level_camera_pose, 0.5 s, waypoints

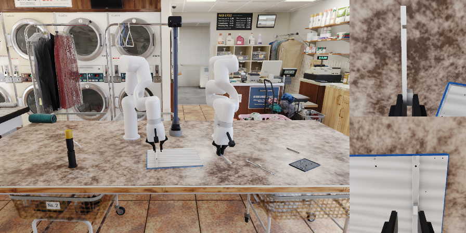R -99 536 1256, 9 100 0, -99 9 -9, 26. L 254 544 1220, -12 99 -1, -94 -11 -32, 11. Camera 627, 0 27 96, 100 0 0
R475634564509600500401509491026 L564636555488599499406489468011

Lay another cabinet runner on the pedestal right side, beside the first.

R487608559561580500420561498026 L533620561454589500412455485000
